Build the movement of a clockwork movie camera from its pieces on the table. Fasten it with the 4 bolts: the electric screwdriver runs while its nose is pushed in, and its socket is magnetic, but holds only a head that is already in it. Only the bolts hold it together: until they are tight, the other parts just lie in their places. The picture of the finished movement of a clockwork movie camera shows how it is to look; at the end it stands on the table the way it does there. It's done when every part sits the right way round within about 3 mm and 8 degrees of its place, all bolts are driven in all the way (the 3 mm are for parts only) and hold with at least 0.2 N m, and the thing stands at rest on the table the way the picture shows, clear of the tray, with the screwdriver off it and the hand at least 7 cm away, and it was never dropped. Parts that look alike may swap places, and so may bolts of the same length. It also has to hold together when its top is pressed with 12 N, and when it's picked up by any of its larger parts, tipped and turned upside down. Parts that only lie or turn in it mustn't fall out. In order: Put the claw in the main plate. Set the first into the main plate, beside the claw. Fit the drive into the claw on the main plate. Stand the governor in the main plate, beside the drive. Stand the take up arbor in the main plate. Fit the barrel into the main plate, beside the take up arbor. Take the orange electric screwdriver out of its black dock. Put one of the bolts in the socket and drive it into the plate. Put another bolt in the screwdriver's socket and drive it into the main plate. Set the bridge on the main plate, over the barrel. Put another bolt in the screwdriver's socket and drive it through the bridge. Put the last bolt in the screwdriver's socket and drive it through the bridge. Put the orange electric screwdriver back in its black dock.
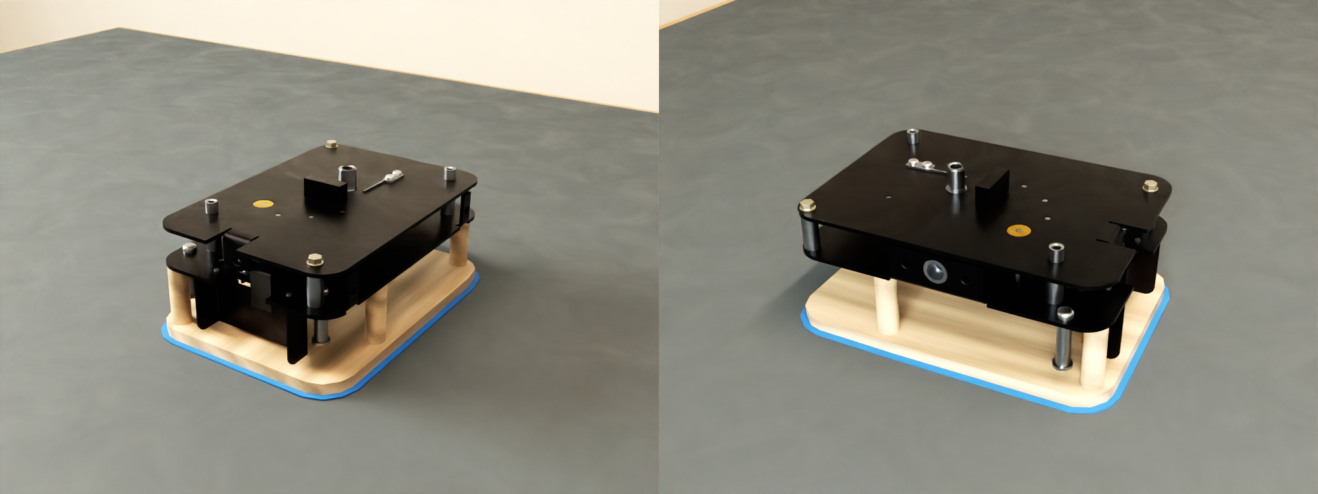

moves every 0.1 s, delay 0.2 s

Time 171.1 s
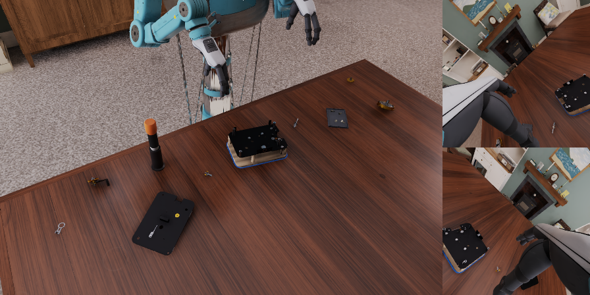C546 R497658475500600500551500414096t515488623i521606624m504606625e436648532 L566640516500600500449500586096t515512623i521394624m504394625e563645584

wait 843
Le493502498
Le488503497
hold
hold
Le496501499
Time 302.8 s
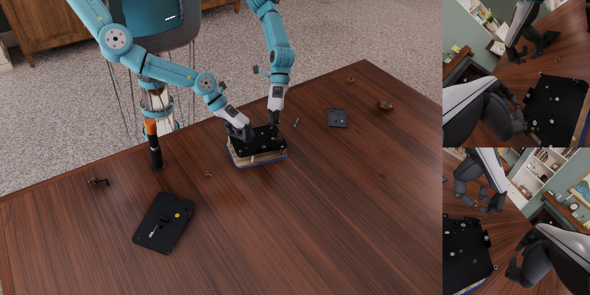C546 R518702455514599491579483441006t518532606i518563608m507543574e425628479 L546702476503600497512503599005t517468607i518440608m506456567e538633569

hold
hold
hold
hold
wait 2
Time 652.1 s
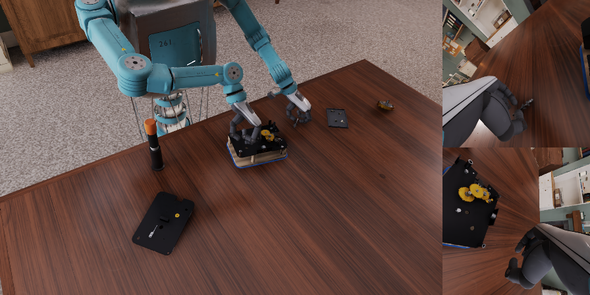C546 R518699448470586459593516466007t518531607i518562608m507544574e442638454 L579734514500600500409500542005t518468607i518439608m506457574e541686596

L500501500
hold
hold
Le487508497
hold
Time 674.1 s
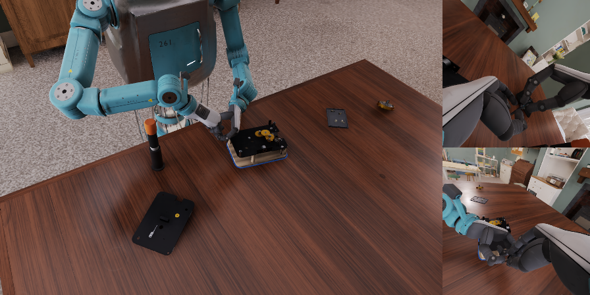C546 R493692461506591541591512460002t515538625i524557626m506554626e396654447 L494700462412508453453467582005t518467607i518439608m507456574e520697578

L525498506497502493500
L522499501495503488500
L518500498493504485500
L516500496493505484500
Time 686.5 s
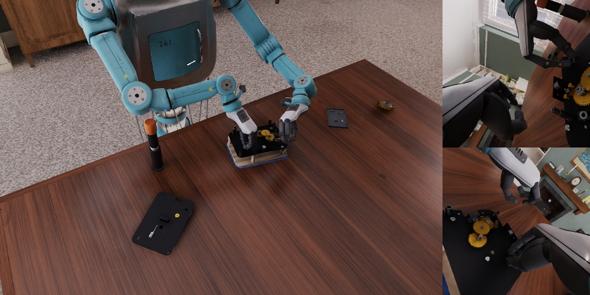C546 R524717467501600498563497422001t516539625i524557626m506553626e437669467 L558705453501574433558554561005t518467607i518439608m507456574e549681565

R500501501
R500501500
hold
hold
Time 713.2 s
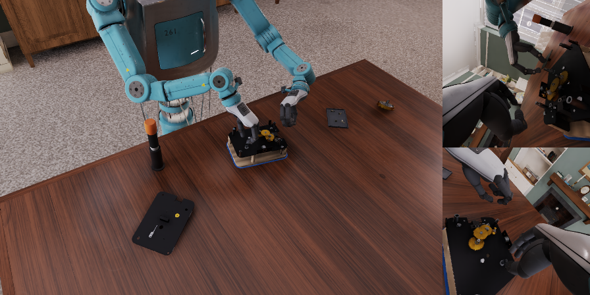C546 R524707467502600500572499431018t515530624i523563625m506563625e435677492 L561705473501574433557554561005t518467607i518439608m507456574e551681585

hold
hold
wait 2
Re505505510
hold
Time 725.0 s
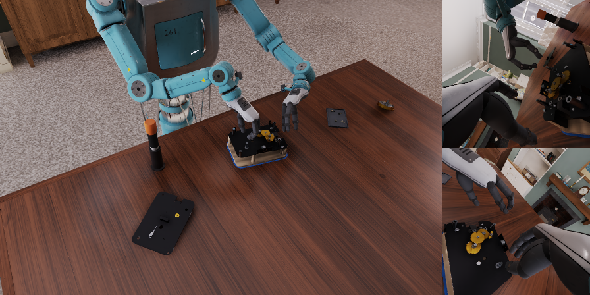C546 R524703467502600500572499431018t515530624i523563625m506563625e437677494 L564705476503576436547556568086t515503624i521405627m504400625e552681589

R500499500 L518499514504486510500t500496500i500494498m500501500
L519498514503486509500t500489501i500498499m500502500
L519499514503486509500t500484501i500503500m500504500
L518498513503486509500t500503500i501495499m500501500
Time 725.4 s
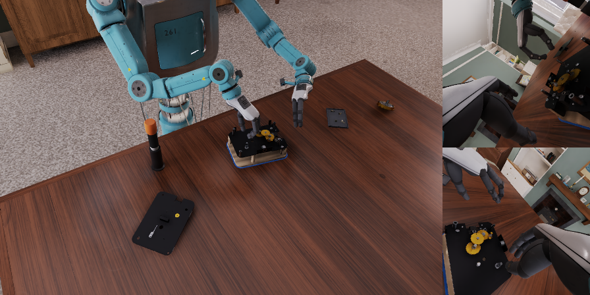C546 R524702467502600500572499431018t515530624i523563625m506563625e437677494 L572704483505580441524557579080t515499625i521404627m504403625e554681596

L518498513504486509500i501494497m500499500
L518498513504485509500
L518499514504485510500i500498498
L519499513504486510500i500501499
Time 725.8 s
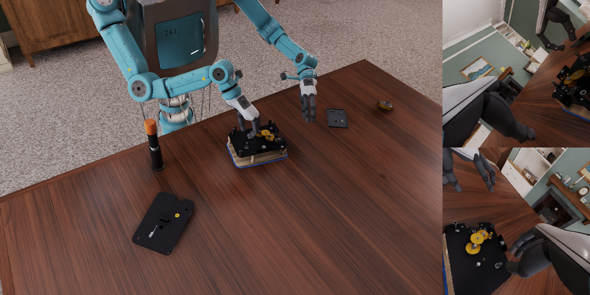C546 R524702467502600500572499431018t515530624i523563625m506563625e437677494 L580704489506584447499554584082t515501625i521403626m504404625e554680602

L519500512504486509500i500502500
L519500513504486509500
L519499514504485509500
L519499514504485509500
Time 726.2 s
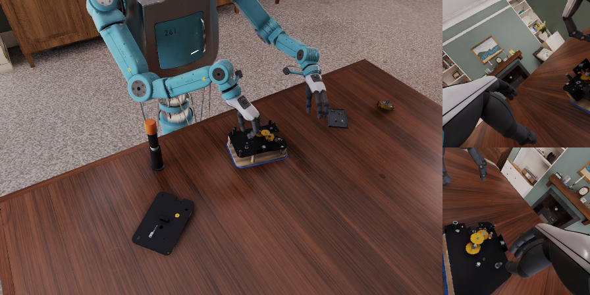C546 R524702467502600500572499431018t515530624i523563625m506563625e437677494 L589704495504588453473547584083t515502625i521403625m504404625e552682603

L519500515504485509500
L519499515504486509500
L518498514504486509500
L518498513504486509500
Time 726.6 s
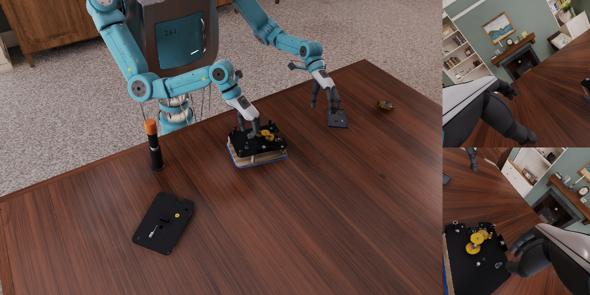C546 R524702467502600500572499431018t515530624i523563625m506563625e437677494 L597703501501591459449536578083t515502625i521404625m504404625e551683603

L518499514504486509500
L518500514504485509500
L519500514504485509500
L520499514504486509500
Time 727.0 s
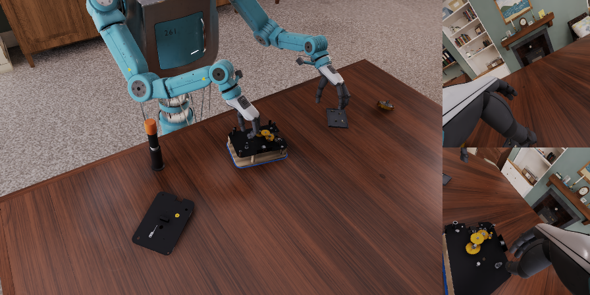C546 R524702467502600500572499431018t515530624i523563625m506563625e437677494 L605703508497593464429523566083t515502625i521404625m504404625e551683601

L520499514504486509500
L519498514504486509500
L518499514504486509500
L519498514504486509500
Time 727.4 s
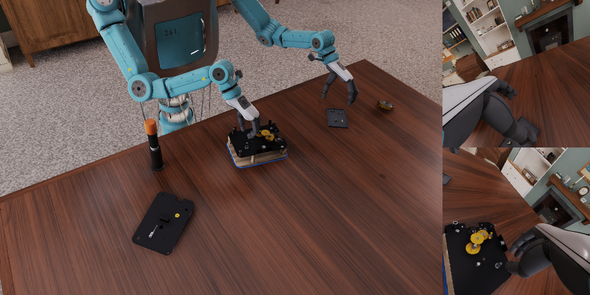C546 R524702467502600500572499431018t515530624i523563625m506563625e437677494 L613703514491594467414509550083t515502625i521404625m504404625e554680597

L519498514504486509500
L520499515504486509500
L520500515504486509500
L519499513504486508500
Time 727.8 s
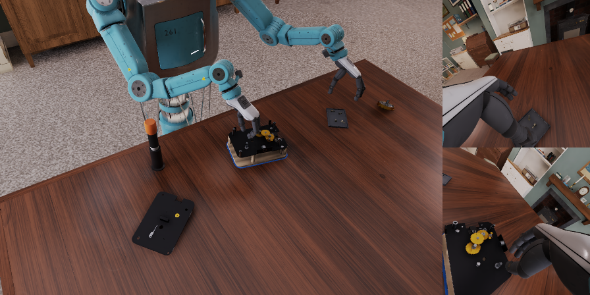C546 R524702467502600500572499431018t515530624i523563625m506563625e437677494 L621702520484594470405494531083t515502625i521404625m504404625e558677593

L516499511504488507500
L512499508503491505500
L507499505501495503500
L503500502
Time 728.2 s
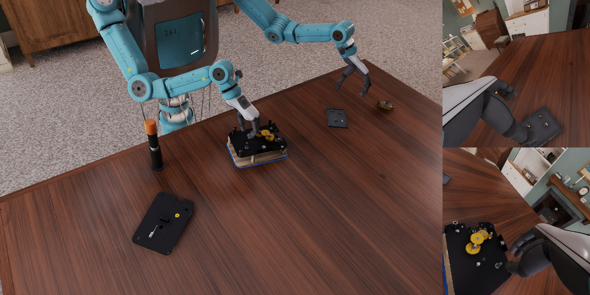C546 R524702467502600500572499431018t515530624i523563625m506563625e437677494 L628702525479593472403482513083t515502625i521404625m504404625e561672589

hold
L500500500501500500500
hold
hold
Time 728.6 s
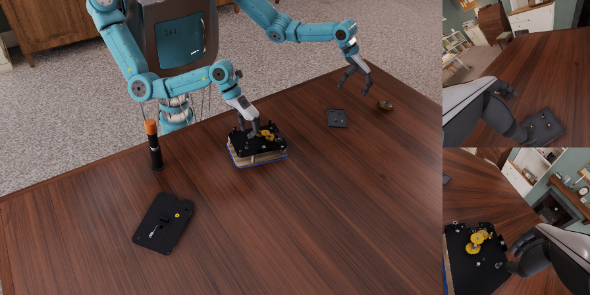C546 R524702467502600500572499431018t515530624i523563625m506563625e437677494 L629702526478593472403480512083t515502625i521404625m504404625e562671589

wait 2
B501503500
B504513500
B508526500
B511539500
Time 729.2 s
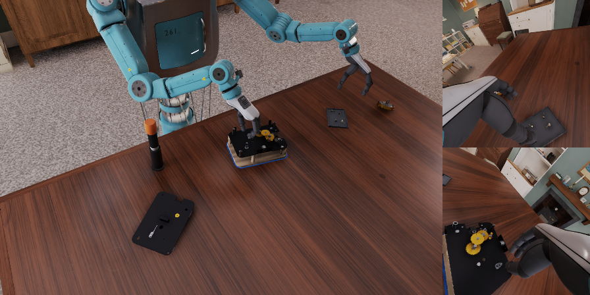C546 R526702467502600500572499431018t515530624i523563625m506563625e439677494 L631701526478594472403481512083t515502625i521404625m504404625e564671589

B514548500
B515554500
B516556500
B516554501
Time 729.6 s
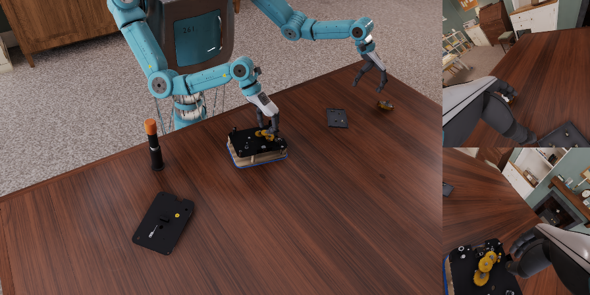C546 R547702474502600500572499431018t515530624i523563625m506563625e460677501 L651702533478593472403481512083t515502625i521404625m504404625e584671596

B514549501
B512541500
B509530500
B505517500
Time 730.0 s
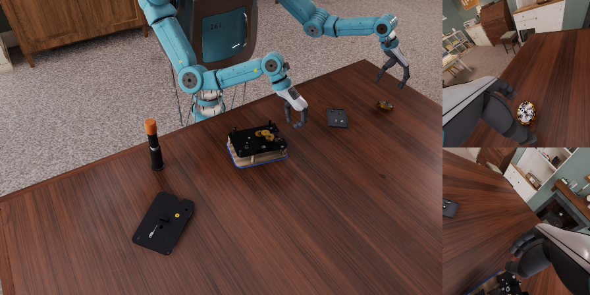C546 R569702481501600500573499431018t515530624i523563625m506563625e482677507 L674702540478593472403480512083t515502625i521404625m504404625e607671602

R498500499500500500500
hold
hold
hold
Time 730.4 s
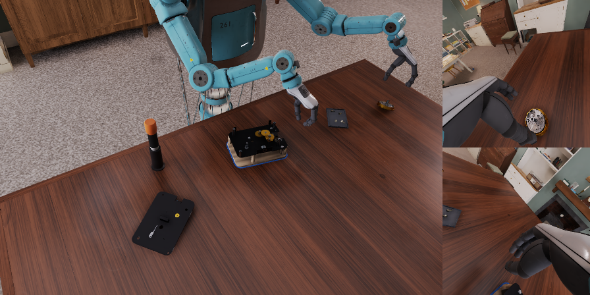C546 R573702482501600500573499431018t515530624i523563625m506563625e487677509 L678702541478593472403480512083t515502625i521404625m504404625e611671604

hold
hold
hold
hold
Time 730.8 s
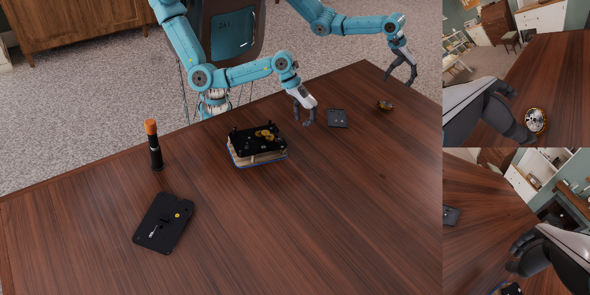C546 R573702482501600500573499431018t515530624i523563625m506563625e486677508 L678702541478593472403480512083t515502625i521404625m504404625e611671604

hold
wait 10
L500502500
L500509499
L499517498
